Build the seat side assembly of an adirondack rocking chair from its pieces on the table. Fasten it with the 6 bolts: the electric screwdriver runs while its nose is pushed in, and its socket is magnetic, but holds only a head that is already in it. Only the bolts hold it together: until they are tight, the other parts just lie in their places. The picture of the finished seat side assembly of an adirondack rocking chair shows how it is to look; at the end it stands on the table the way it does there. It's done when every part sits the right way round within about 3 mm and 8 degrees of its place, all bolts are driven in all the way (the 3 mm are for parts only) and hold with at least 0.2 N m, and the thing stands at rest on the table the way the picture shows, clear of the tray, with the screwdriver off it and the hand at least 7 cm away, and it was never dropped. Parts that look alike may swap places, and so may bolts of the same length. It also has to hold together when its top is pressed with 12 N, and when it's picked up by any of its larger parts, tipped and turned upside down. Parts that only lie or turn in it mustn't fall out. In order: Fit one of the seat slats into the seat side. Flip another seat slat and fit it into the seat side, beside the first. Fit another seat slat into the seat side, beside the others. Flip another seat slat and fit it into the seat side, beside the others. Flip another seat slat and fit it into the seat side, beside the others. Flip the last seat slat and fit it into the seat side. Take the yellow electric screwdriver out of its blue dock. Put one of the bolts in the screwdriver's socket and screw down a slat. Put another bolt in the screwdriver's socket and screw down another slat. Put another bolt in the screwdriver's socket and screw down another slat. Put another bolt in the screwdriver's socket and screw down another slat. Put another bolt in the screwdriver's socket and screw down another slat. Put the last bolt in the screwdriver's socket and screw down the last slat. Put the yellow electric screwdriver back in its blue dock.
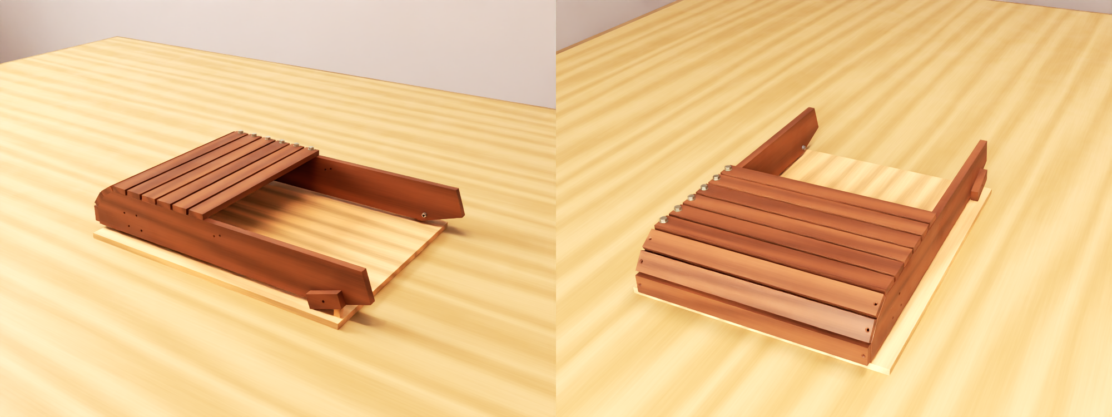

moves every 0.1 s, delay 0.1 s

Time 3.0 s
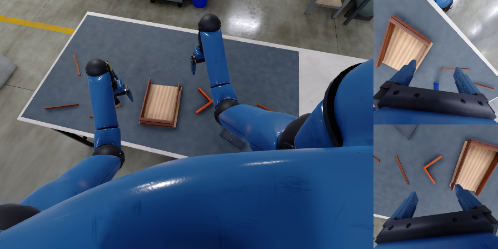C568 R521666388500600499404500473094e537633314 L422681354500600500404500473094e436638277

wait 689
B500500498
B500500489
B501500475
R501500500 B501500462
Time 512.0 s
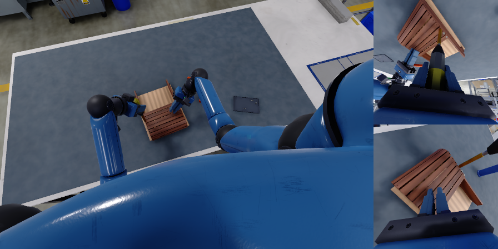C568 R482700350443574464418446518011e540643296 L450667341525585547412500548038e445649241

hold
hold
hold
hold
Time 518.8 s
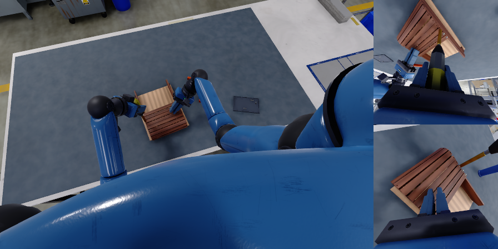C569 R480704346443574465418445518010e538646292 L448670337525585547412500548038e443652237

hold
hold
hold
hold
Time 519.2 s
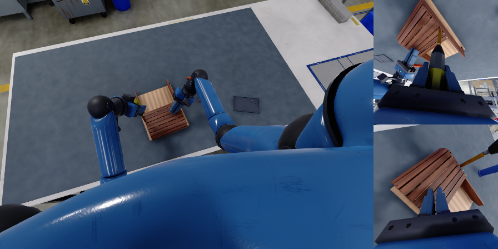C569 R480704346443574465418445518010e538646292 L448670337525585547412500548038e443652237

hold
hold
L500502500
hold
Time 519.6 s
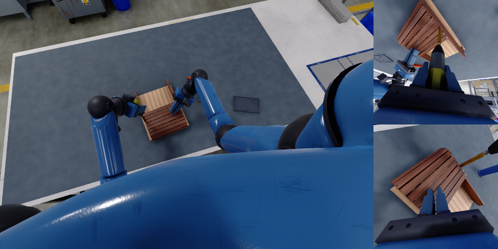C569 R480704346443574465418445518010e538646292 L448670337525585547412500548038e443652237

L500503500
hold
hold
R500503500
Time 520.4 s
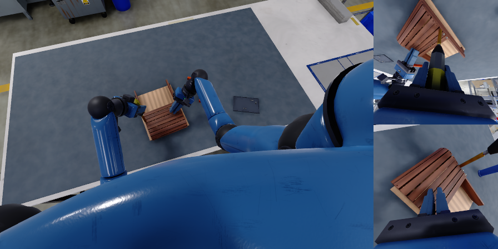C569 R480704346443574465418445518010e538646292 L448671337525585547412500548038e443652237

hold
L500503501
hold
hold
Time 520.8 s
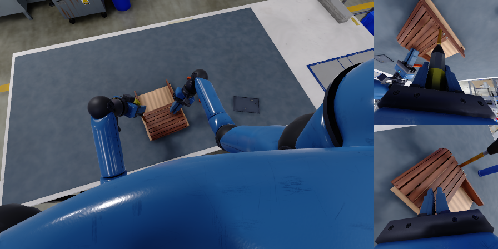C569 R480704346443574465418445518010e538646292 L448671337525585547412500548038e443652237

hold
R500503500
hold
hold
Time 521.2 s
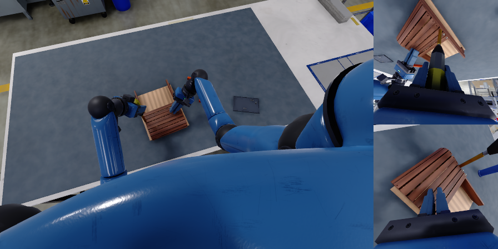C569 R480704346443574465418445518010e538646292 L448671337525585547412500548038e443652237

R500502500
hold
hold
L500503500
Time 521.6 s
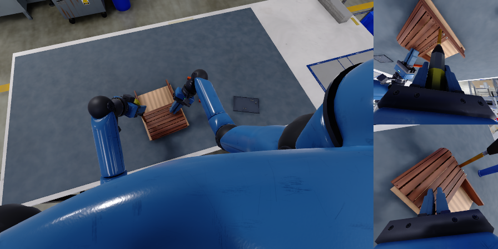C569 R481704346443574465418445518010e538646292 L448671337525585547412500548038e443652237

hold
hold
hold
R500503500
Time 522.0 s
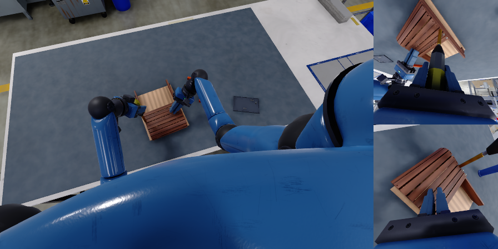C569 R480704346443574465418445518010e538646292 L448671337525585547412500548038e443652236

hold
R500502500
hold
L500503501
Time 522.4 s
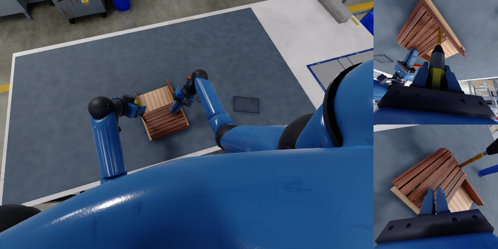C569 R480704346443574465418445518010e538646292 L448671337525584547412500548038e443652236

hold
hold
hold
R500503500
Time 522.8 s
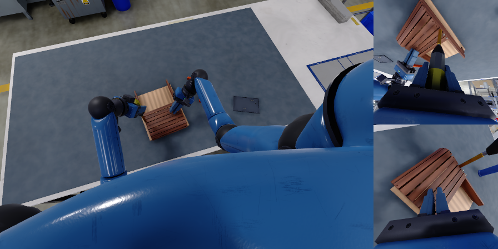C569 R480704346443574465418445518010e538646292 L448671337525585547412500548038e443652236

hold
hold
R500502500
hold
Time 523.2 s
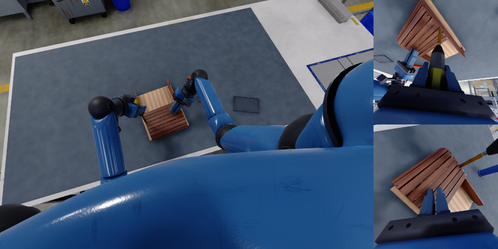C569 R480704346443574465418445518010e538646292 L448671337525585547412500548038e443652237

L500503500
hold
hold
hold
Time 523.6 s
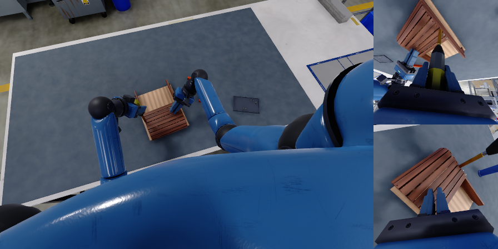C569 R480704346443574465418445518010e538646292 L448671337525585547412500548038e443652236

R500503500
hold
hold
R500502500 L500503501
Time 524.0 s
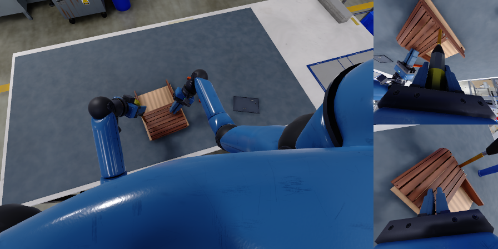C569 R480704346443574465418445518010e538646292 L448671337525584547412499548038e443652236

hold
hold
hold
L500502500
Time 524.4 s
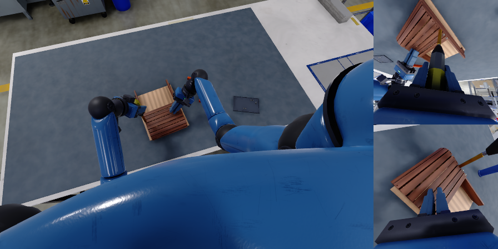C569 R480704346443574465418445518010e538646292 L448671337525585547412500548038e443652236

R500503500 L500501501
L500499501
L500496501
R500502500 L500493500
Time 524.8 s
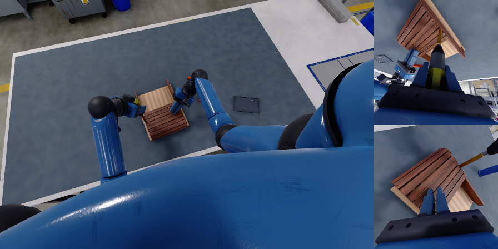C569 R480704346443574465418445518010e538646292 L448671337525585547412500548038e443652237

L500488500
L500485500
L500488500
L500491501
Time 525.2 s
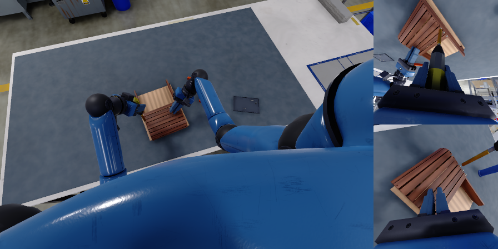C568 R482701350443574464418445518010e540643296 L450664341525585547412500548038e445649242

L500495501
hold
hold
hold
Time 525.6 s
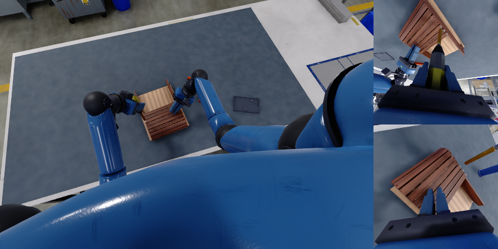C568 R482701350443574464418445518010e539643296 L450662341525585547412500548038e445649243

hold
hold
hold
hold
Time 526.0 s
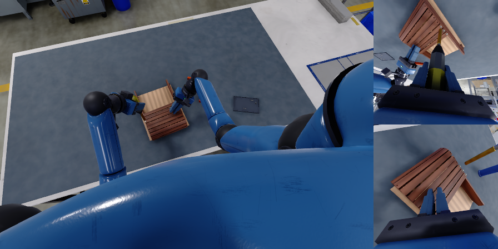C568 R482701350443574464418445518010e539643296 L450662341525585547412500548038e445649243

hold
hold
hold
hold
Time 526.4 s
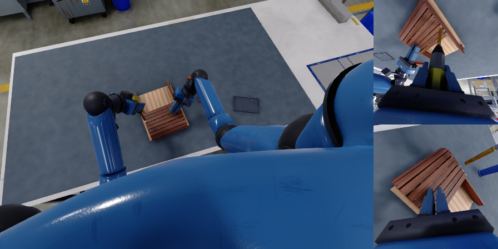C568 R482701350443574464418445518010e539643296 L450662341525585547412500548038e445649243

hold
hold
hold
hold
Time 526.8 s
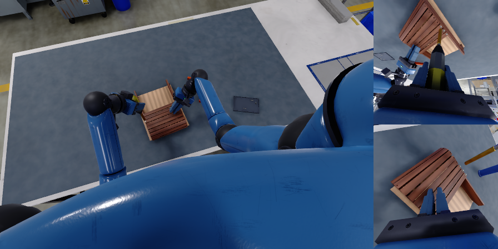C568 R482701350443574464418445518010e539643296 L450662341525585547412500548038e445649243

hold
hold
hold
hold
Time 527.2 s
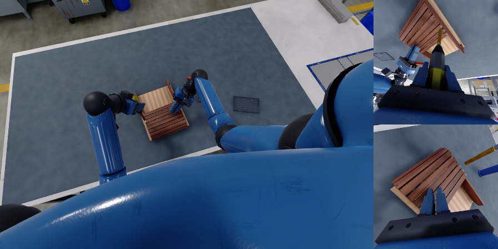C568 R482701350443574464418445518010e539643296 L450662341525585547412500548038e445649243

hold
hold
hold
hold
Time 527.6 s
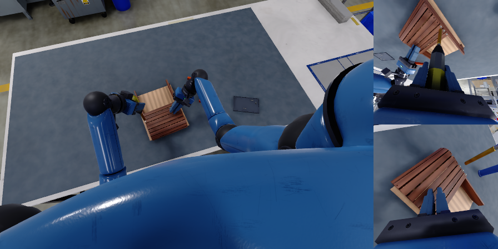C568 R482701350443574464418445518010e539643296 L450662341525585547412500548038e445649243

hold
hold
hold
hold
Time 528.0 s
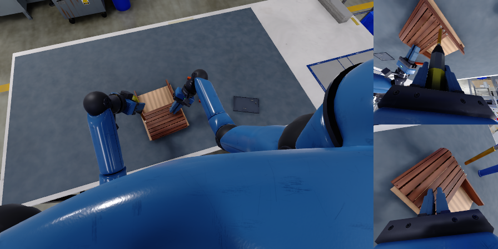C568 R482701350443574464418445518010e539643296 L450662341525585547412500548038e445649243

hold
hold
hold
hold
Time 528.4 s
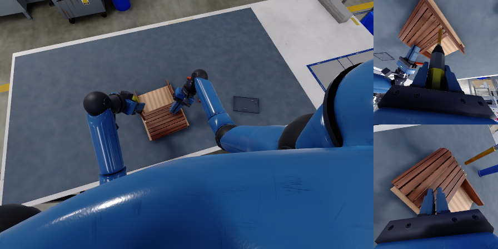C568 R482701350443574464418445518010e539643296 L450662341525585547412500548038e445649243

hold
hold
hold
hold
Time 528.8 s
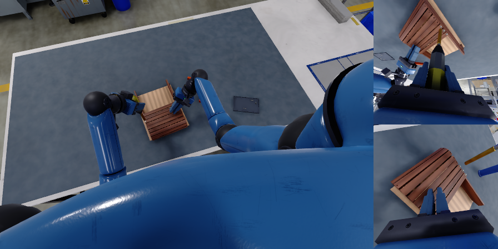C568 R482701350443574464418445518010e539643296 L450662341525585547412500548038e445649243

hold
hold
hold
hold
